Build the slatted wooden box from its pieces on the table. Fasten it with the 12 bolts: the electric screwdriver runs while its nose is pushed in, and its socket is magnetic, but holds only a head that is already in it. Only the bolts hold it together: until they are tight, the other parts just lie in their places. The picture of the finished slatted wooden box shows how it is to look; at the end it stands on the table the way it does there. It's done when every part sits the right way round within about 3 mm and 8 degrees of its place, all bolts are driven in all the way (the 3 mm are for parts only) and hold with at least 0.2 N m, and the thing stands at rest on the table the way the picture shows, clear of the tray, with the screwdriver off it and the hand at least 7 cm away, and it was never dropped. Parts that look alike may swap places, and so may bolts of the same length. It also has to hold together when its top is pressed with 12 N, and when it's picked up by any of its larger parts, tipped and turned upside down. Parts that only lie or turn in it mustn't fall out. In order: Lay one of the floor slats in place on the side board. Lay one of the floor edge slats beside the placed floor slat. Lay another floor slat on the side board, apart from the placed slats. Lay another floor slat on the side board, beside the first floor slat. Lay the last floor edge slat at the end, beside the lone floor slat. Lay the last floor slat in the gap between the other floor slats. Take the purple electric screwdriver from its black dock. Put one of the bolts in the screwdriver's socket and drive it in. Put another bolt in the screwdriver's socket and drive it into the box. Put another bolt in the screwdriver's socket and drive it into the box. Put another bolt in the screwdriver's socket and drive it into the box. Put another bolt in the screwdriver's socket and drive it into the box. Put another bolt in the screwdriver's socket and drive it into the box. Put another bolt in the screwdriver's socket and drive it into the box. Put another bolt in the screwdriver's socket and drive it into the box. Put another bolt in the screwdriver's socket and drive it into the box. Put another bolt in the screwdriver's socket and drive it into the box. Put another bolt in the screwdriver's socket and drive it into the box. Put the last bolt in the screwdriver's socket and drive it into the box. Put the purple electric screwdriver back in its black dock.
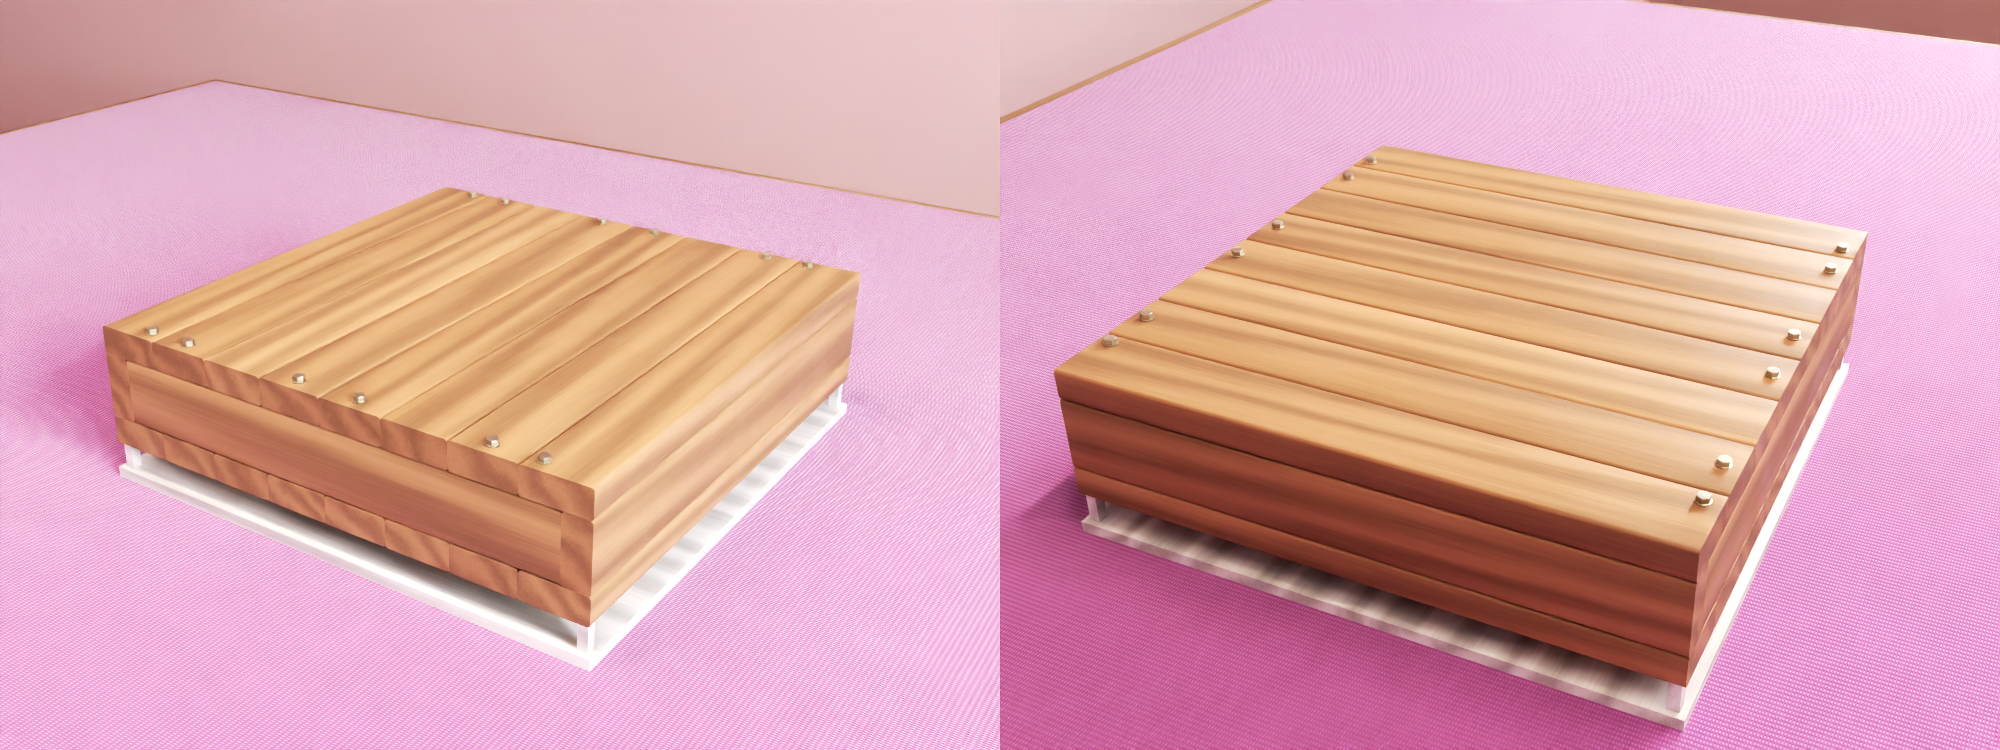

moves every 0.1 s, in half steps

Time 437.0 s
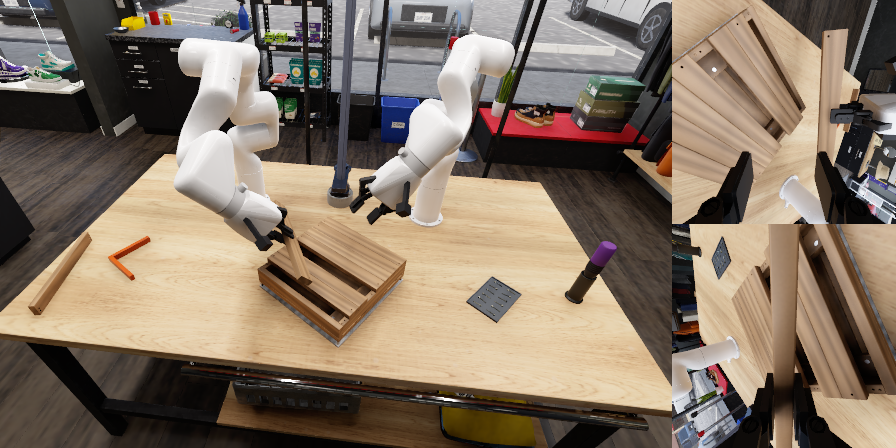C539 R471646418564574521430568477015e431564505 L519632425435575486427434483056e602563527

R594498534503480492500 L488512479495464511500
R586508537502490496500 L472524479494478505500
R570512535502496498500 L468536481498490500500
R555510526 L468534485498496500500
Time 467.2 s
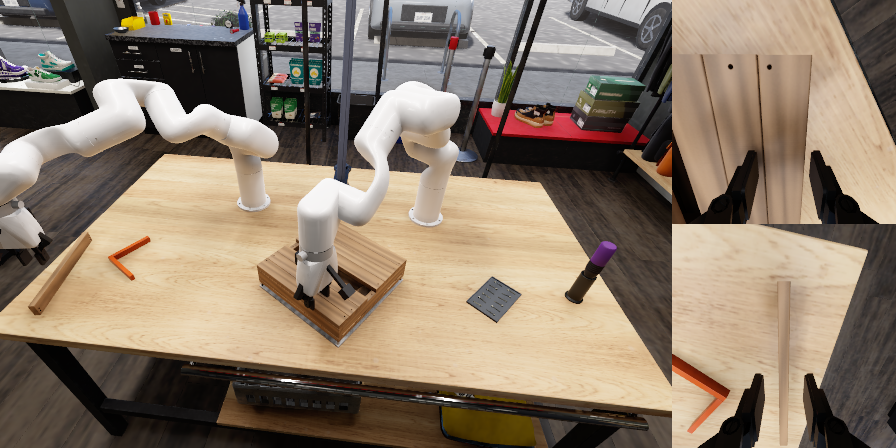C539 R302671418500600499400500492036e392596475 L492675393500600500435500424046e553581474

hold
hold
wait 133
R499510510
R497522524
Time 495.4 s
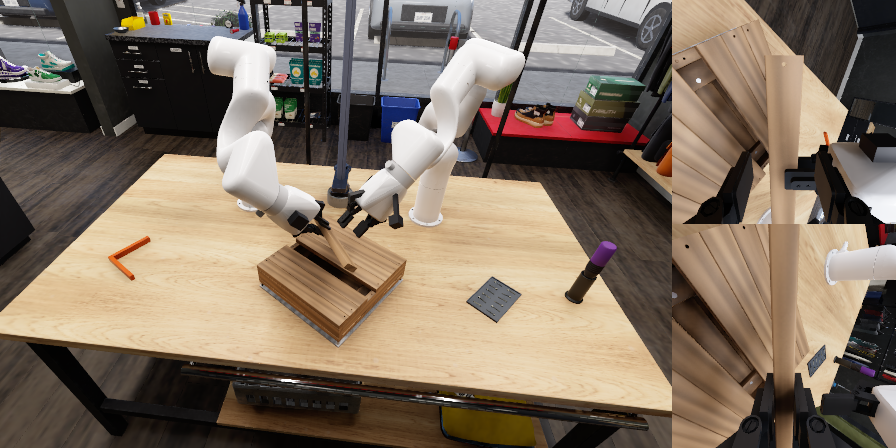C539 R494647428564571528565430529015e442565509 L512640420435571472435429471056e604562515

L483522492
L474528487
L472532487
L475524489498502502500
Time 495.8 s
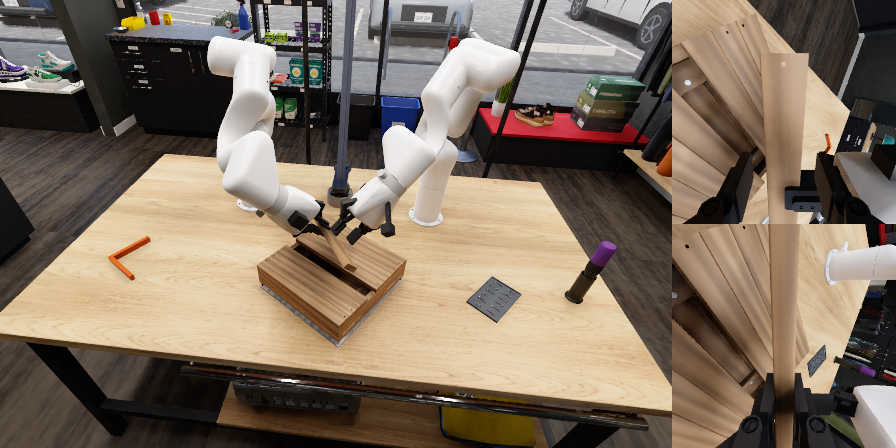C539 R494647428564571528565430529015e442565509 L507645417435571472435430471056e598561510

L485518492
L491508495
L498504498
L498502500
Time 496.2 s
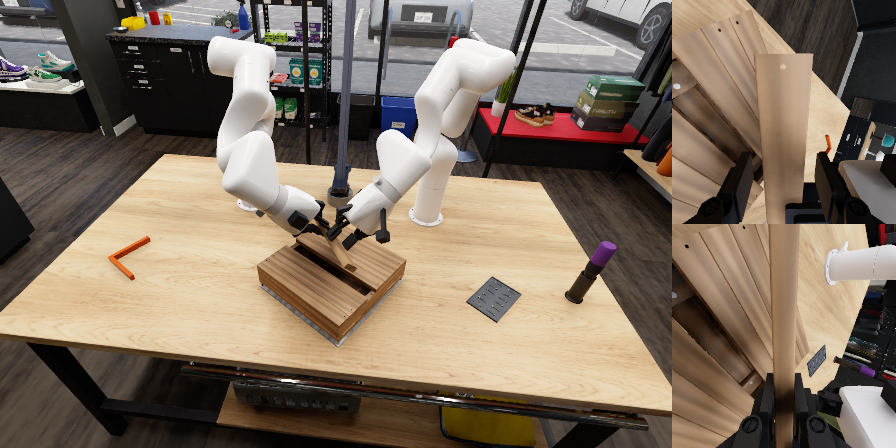C539 R494647428564571528565430529015e442565509 L505647416435570472435429472056e594560507

hold
hold
L500500500500500500460
L500500500500500500460
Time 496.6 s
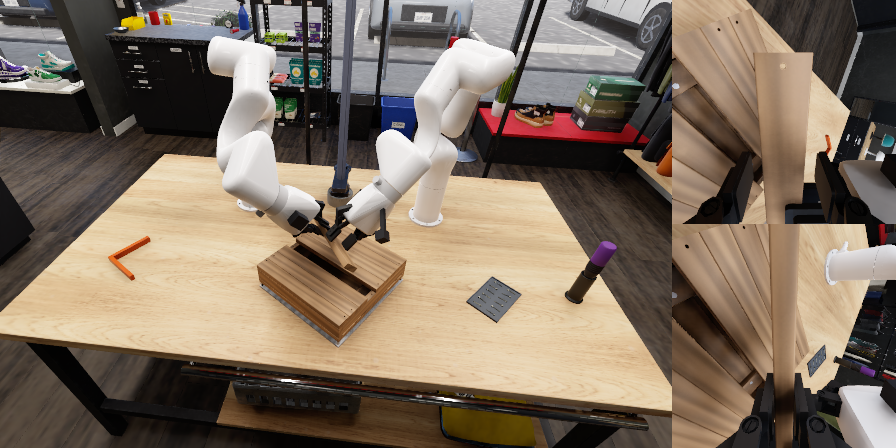C539 R494647428564571528565430529015e442565509 L505647416435570472435429472055e594560507

L500500500500500500460
L500500500500500500460
L500500500500500500462
hold
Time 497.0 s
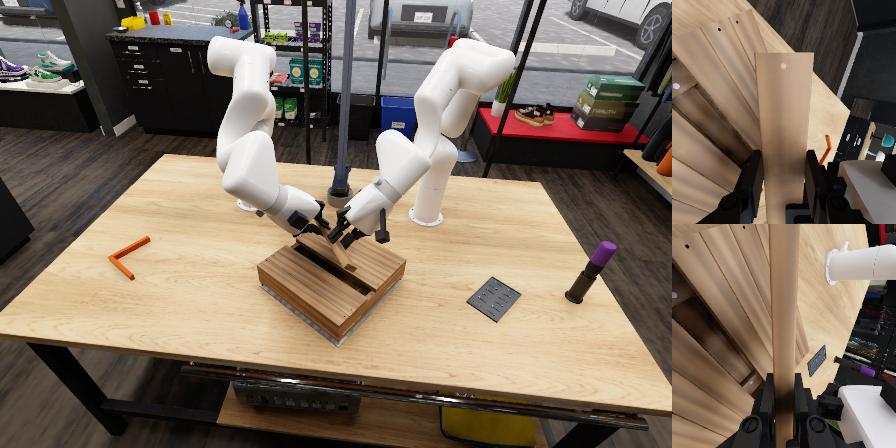C539 R494647428564571528565430529015e442565509 L505648416435570472435429472038e594560507

hold
hold
hold
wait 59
R500500500500500498522
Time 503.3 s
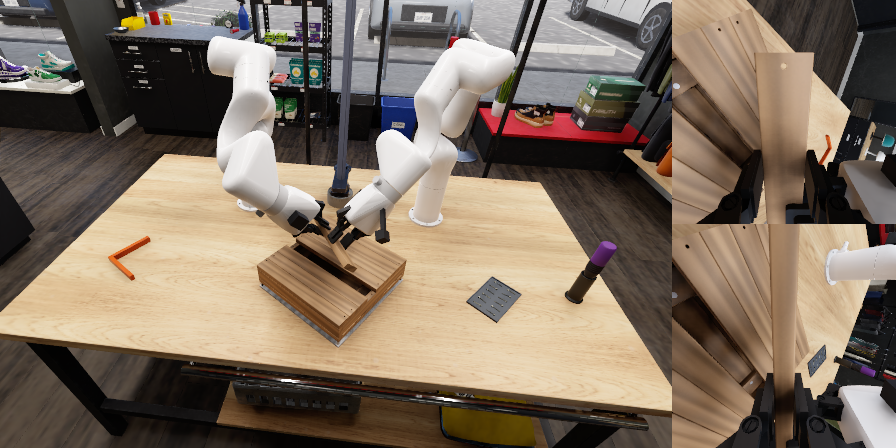C539 R494647428564571528565430529015e442565509 L505648416435570472435429472037e594560507

hold
hold
L500498500
hold
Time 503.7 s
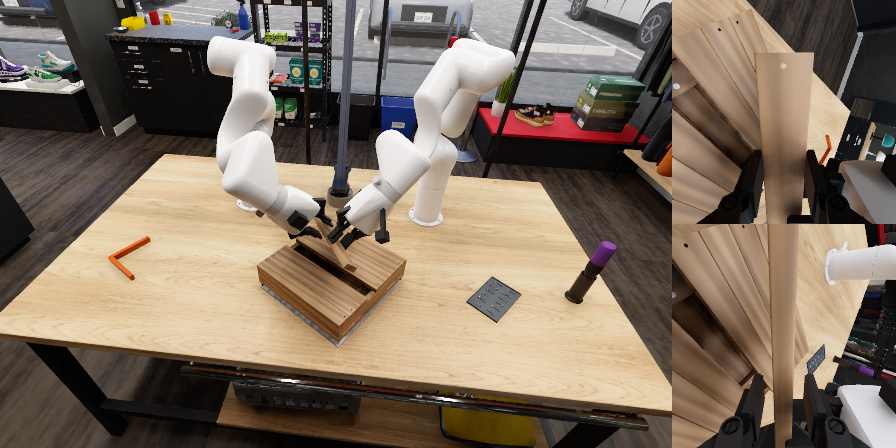C539 R494647428565571528564429529038e442565509 L505648416435570472435429472037e594560507

hold
hold
R498498498
R491492495
R483480490
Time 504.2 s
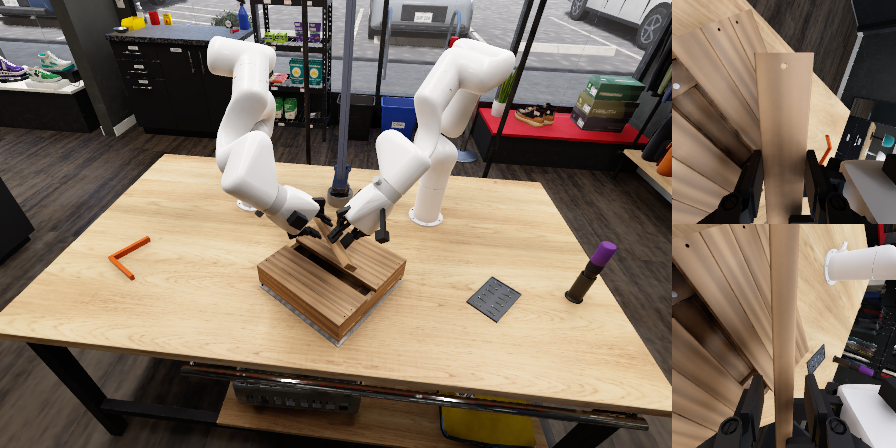C539 R493647428565571528564429529037e442565509 L505648416435570472435429472037e594560507

R471472489498496500519e498500500 L500500498502498498500
R457468490492490499500 L500506496505494491500
R443472494484482498500 L499510492508488483500
R436482505473472495500 L501516488515482472500
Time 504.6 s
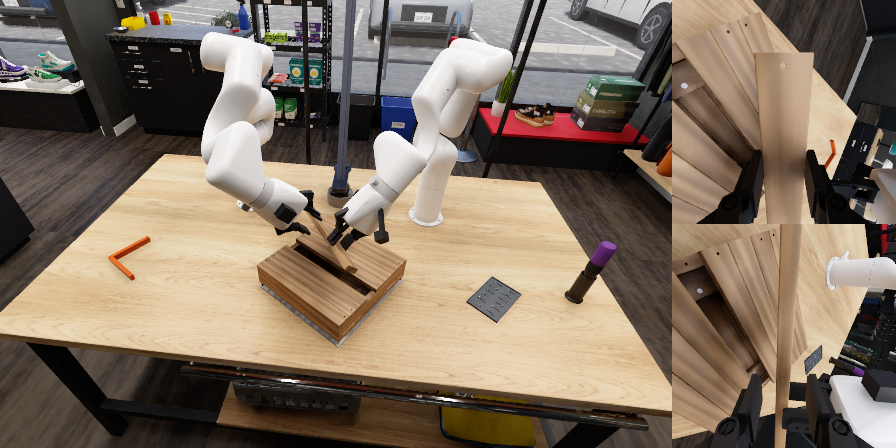C539 R487641426564572528563430535040e439564510 L505648416439574472433433469037e592560507

R437492515467464493500 L500520484521478466500
R434502521461456494500 L500530482530472457500
R432506521457450492500 L500534480533468452500
R430510525455446493500 L502534478535466452500
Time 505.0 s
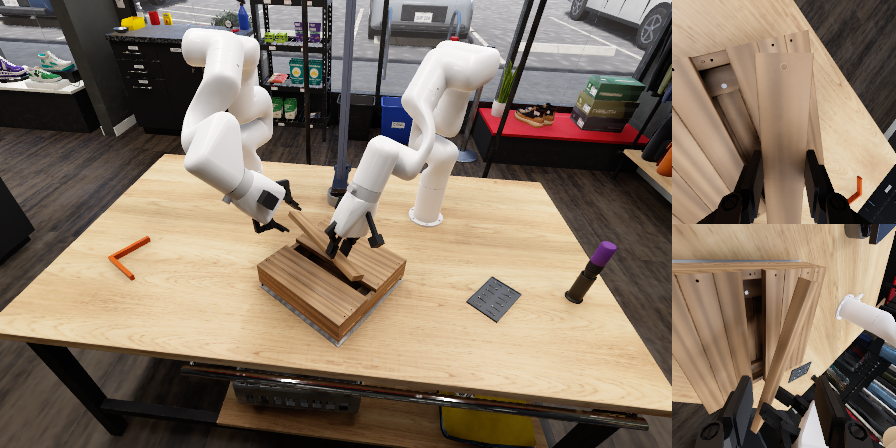C539 R471640429559576526541443571056e429562515 L504654412470593479426463444037e581561503

R428510524453442493500 L502540478538468456500
R432510525453440497500 L498542482531474467500
R431514529454438499500e424502540 L495546490526480475500
R430512527454438501500 L496542496515490486500
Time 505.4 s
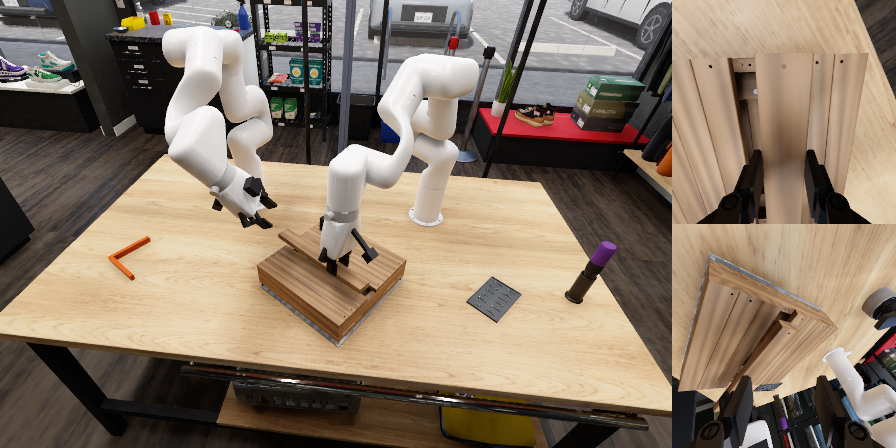C539 R458642434553582523508467594056e414561522 L504662408496600496433494426037e565567491

R430514525456438503500 L498534496506496495500
R434512523456436507500 L500522496
R434510523461436508500e438520545 L500512500500500502500
R434508523463434512500
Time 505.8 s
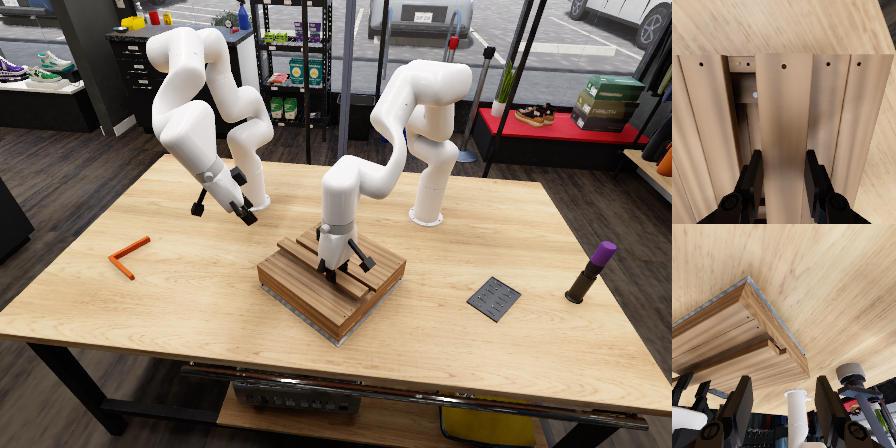C539 R442645440540590517459501591056e400564532 L504669408500600500435500424037e562569489

R432508521465436514500
R434506521468434517500
R430506519470434519500e458526543
R434508521474432523500
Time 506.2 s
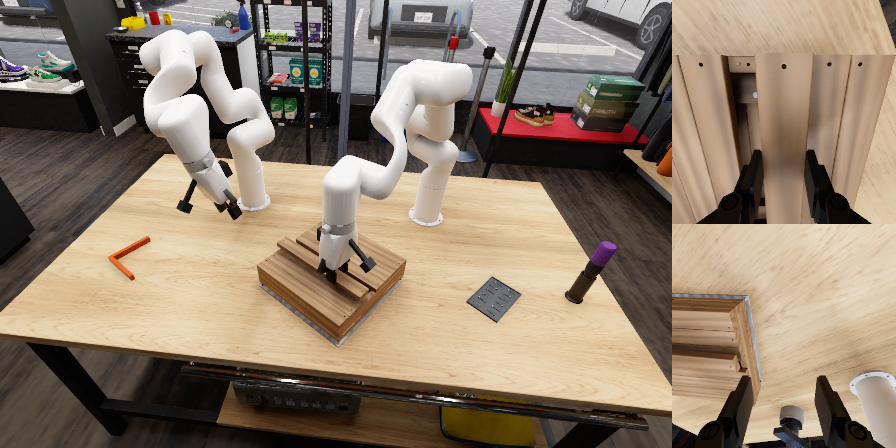C539 R428647444523597509421513560056e390569541 L504669408500600500435500424037e562569489

R436510525478434524500
R444508524484440524500e474526539
R452508519488452521500
R469506511492466517500
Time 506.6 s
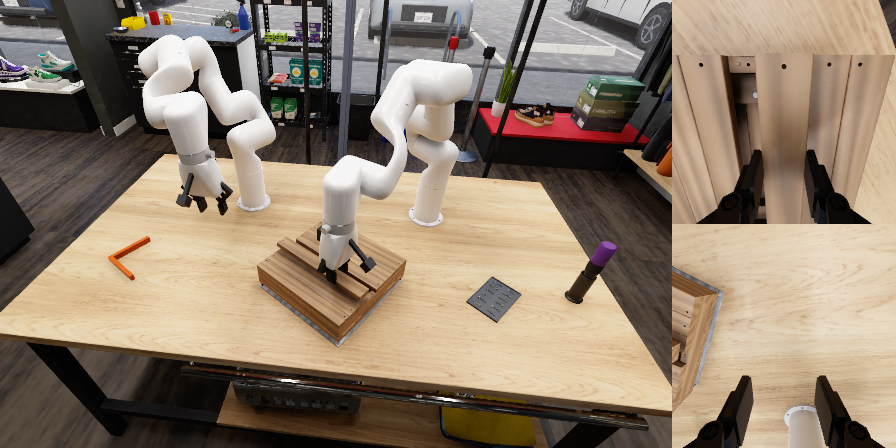C539 R416649449505600502402505521056e384575550 L504669408500600500435500424037e562569489

R481504508495478511500
R490500505497490506500
hold
hold
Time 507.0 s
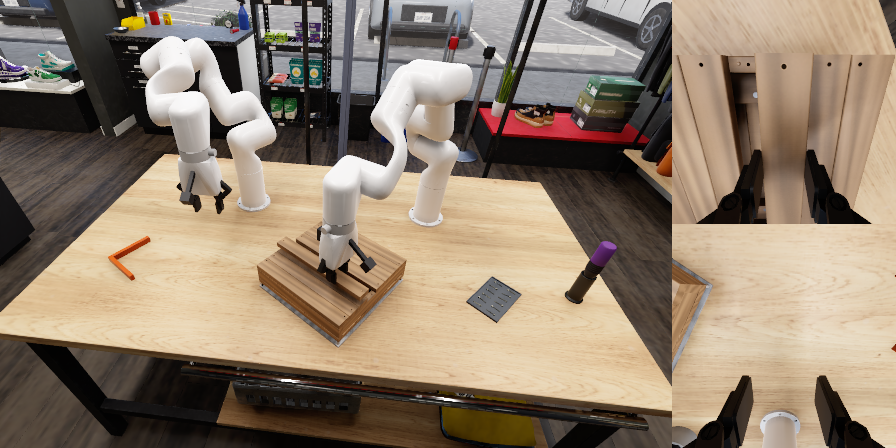C539 R413649450500600499401500510056e383576552 L504669408500600500435500424037e562569489

R500500498
hold
hold
hold
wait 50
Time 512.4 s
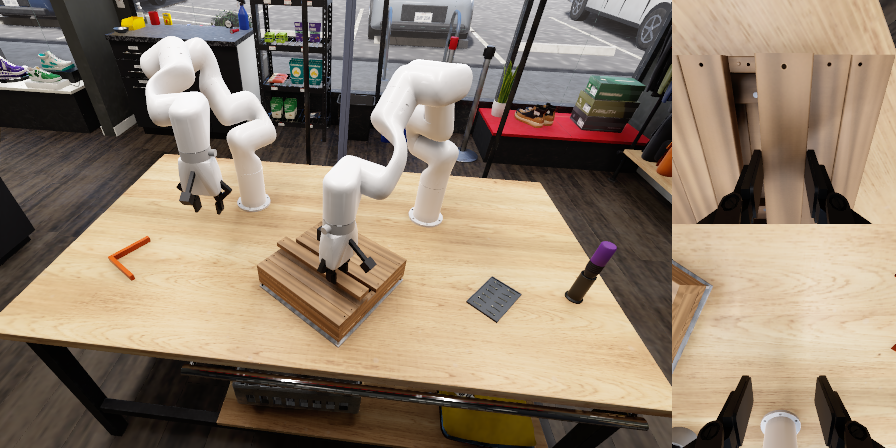C539 R413649450500600499401500511056e384576552 L504669408500600500435500424037e562569489

L507502505
L514506515
L521508524
L523506528
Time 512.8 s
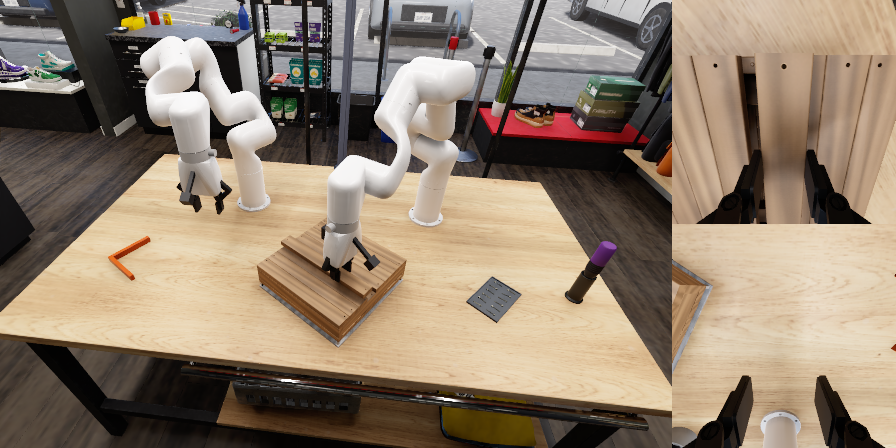C539 R413649450500600499401500511056e384576552 L507670411500600500435500424037e564567490

L520506522
L514506517500498500500
L507506511
hold
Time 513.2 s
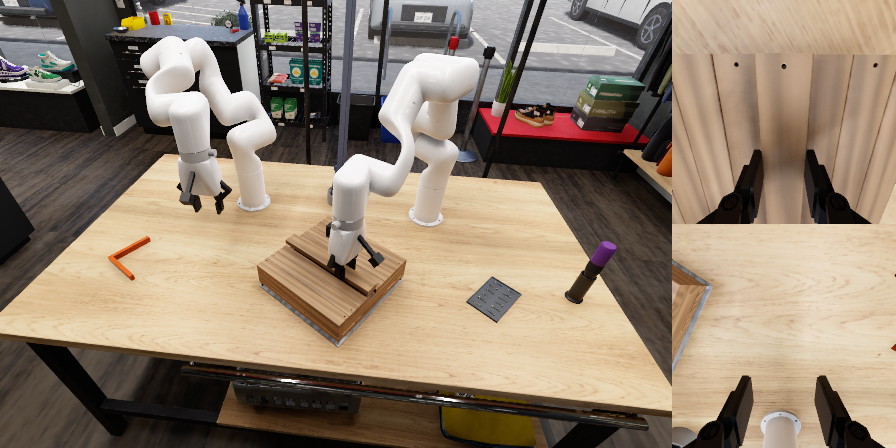C539 R413649450500600499401500511056e384576552 L510671414500600500436500424037e567566493

hold
hold
hold
L500500500
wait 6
L498498500
hold
hold
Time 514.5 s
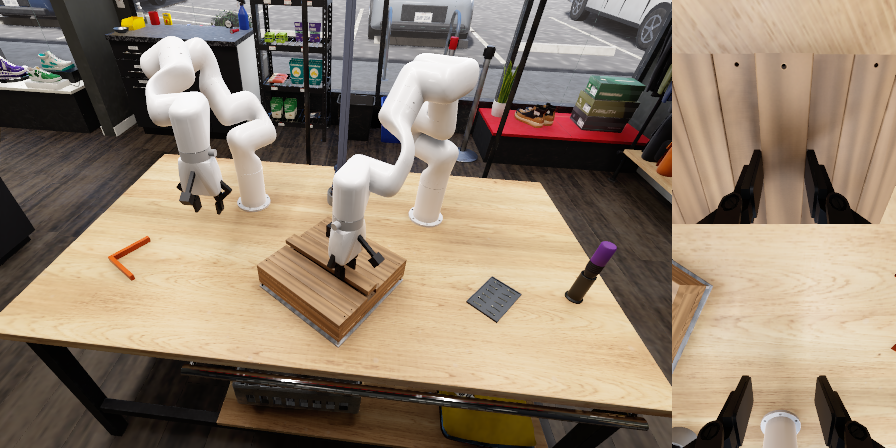C539 R413649450500600499401500511056e384576552 L510671414500600500436500424037e567566493

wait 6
L502500500
L502502502
hold
hold
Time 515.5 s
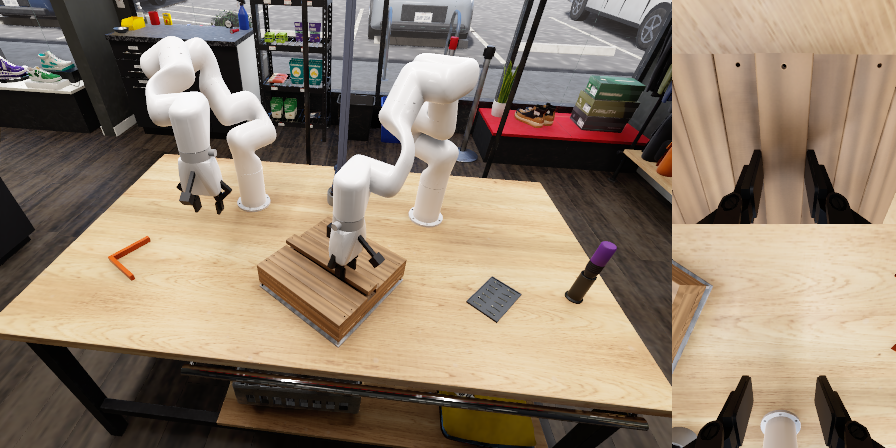C539 R413649450500600499401500511056e384576552 L510672415500600500436500424037e567566493

hold
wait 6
L500502500
L500506500
L500510500
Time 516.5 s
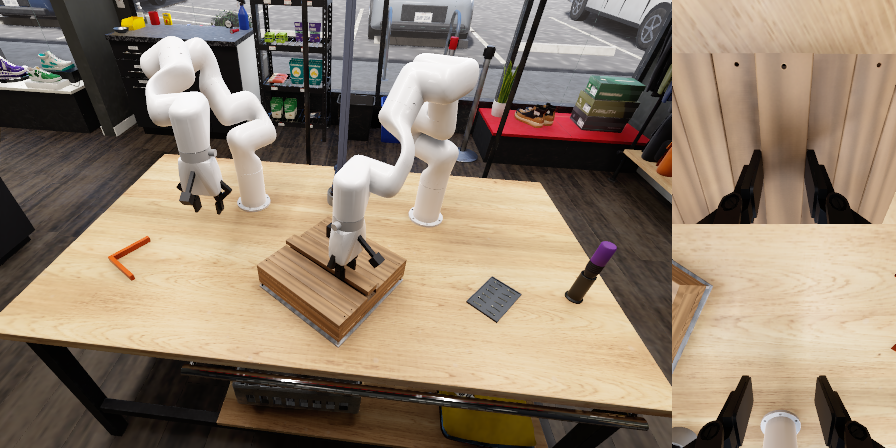C539 R413649450500600499401500511056e384576552 L510672415500600500436500424037e567566493

L500510500
L500510500
L500510500
L500508500
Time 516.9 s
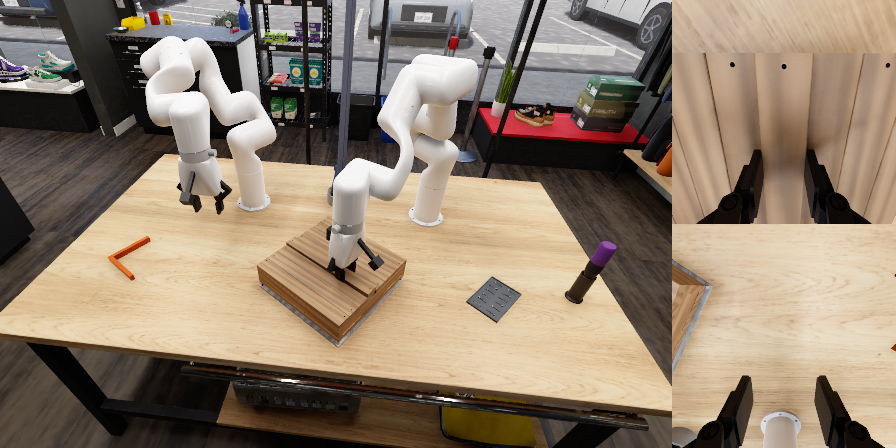C539 R413649450500600499401500511056e384576552 L510674415500600500435500424037e566566492

L500506500
L500506500
hold
hold
hold
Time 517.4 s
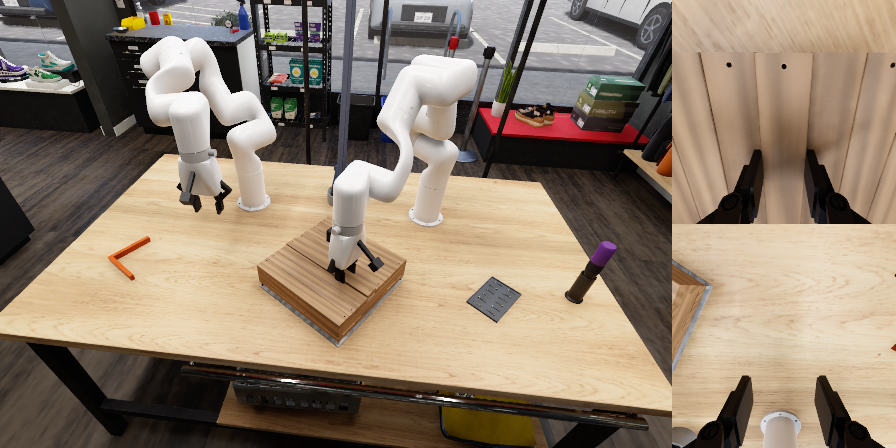C539 R413649450500600499401500511056e384576552 L510675415500600500435500424037e566567492

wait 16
L500500500502500500514
L500500500502500500509
hold
hold
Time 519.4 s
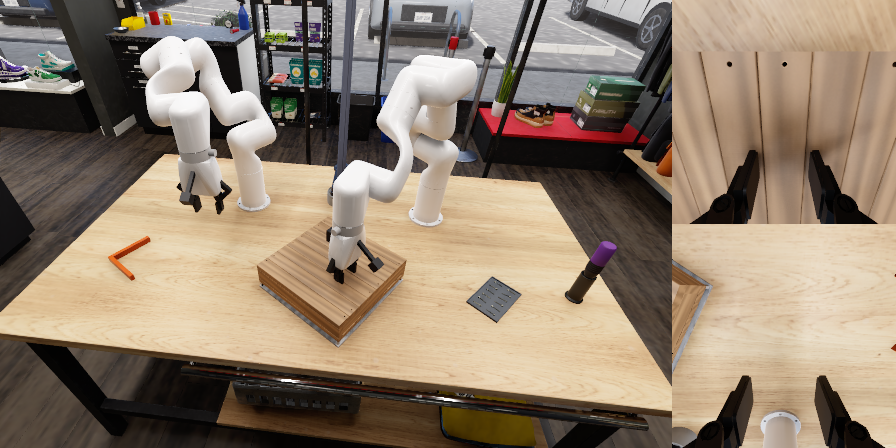C539 R413649450500600499401500511056e384576552 L510676415500600500435500424047e565567491

hold
hold
hold
L500500500
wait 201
L498498500
L498492500
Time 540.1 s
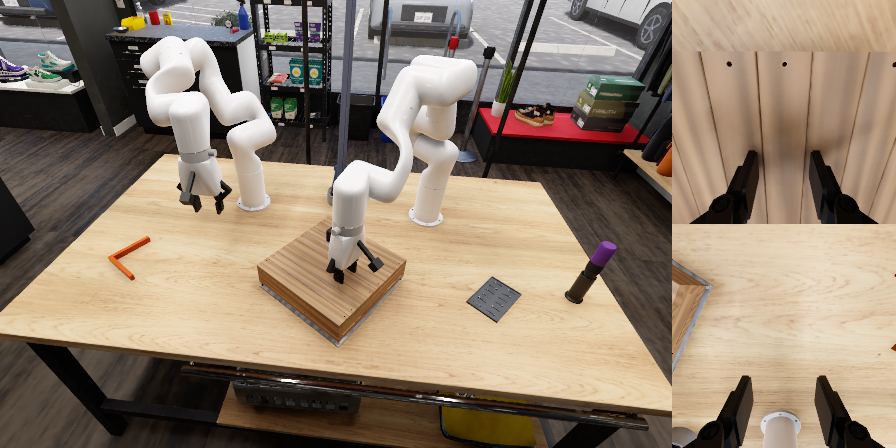C539 R413649450500600499401500511056e384576552 L510675415500600501435500424046e565567491

L500480500
L504466500
L512458501500504502516
L528458501502512504500
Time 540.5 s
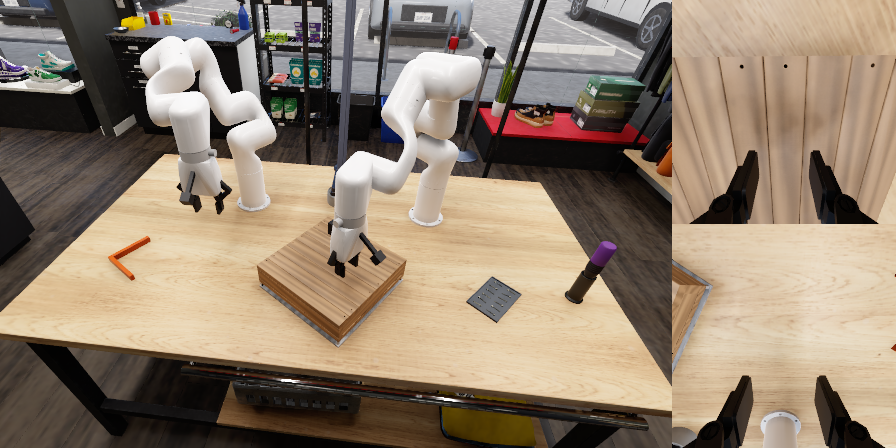C539 R413649450500600499401500511056e384576552 L511668415499600500434500425046e568565493

L550464501507520505500
L574474498509528507500
L596486498511534509500
L612490494513540509500
